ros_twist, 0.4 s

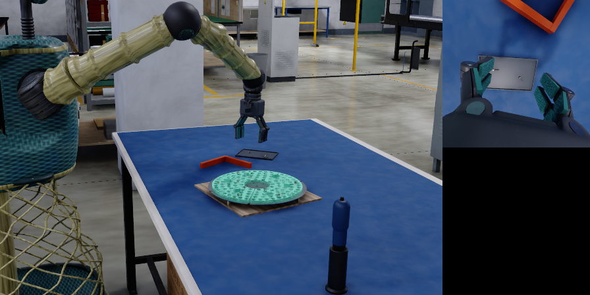R 818 -195 75, -4 -2 -100, -60 80 0, 88. Base. Camera -30 -2162 646, 33 90 -27, 94 -35 0

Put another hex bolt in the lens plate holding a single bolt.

twist: {linear: {x: -0.008, y: 0.029, z: 0.002}, angular: {x: -0.13, y: 0.30, z: -1.15}}
gripper: {position: 0.081}
cmd_vel: {linear: {x: 0.000, y: 0.000}, angular: {z: 0.000}}
